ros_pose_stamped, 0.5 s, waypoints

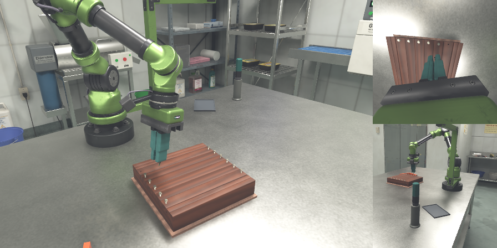R 370 -26 102, 3 -17 -98, -99 -14 -1, 6. Camera 846 -312 432, -72 56 -41, 62 78 -2
pose: {position: {x: 0.3704, y: -0.0260, z: 0.1023}, orientation: {x: 0.752, y: -0.654, z: 0.069, w: 0.056}}
gripper: {position: 0.0060}

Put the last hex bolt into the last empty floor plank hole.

pose: {position: {x: 0.3407, y: -0.0582, z: 0.1016}, orientation: {x: 0.680, y: -0.719, z: -0.105, w: -0.098}}
gripper: {position: 0.0000}
